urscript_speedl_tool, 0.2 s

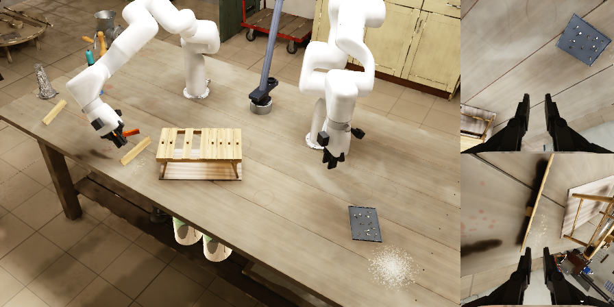R -426 1037 1276, 53 79 -29, 81 -58 -8, 19. L 333 926 1044, 0 100 0, 36 0 -93, 24. Camera 1126, 0 65 76, 100 0 0

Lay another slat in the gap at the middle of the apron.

speedl(in_tool([0.011, -0.081, 0.042, -0.21, -0.05, 0.95]), a=5) # right
rq_move(202) # right
speedl(in_tool([0.000, 0.000, 0.000, 0.00, 0.00, 0.00]), a=5) # left
rq_move(187) # left
